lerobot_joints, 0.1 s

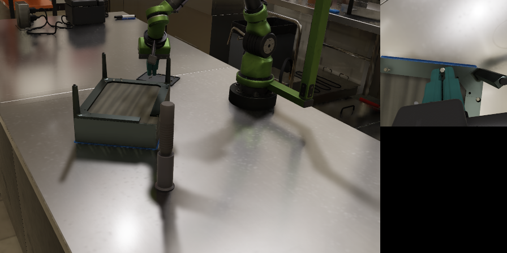R joints -8 19 -13 110 -44 71 101, 352 -109 129, -15 -42 -89, -94 35 -1, 6. Camera 977 1098 604, -49 -75 -44, -85 52 5
{"j1.pos": -8.3, "j2.pos": 19.5, "j3.pos": -12.6, "j4.pos": 110.4, "j5.pos": -44.5, "j6.pos": 71.2, "j7.pos": 101.4, "grip.pos": 6}

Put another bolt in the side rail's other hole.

{"j1.pos": -10.2, "j2.pos": 23.7, "j3.pos": -12.6, "j4.pos": 108.4, "j5.pos": -46.2, "j6.pos": 72.2, "j7.pos": 104.6, "grip.pos": 0}
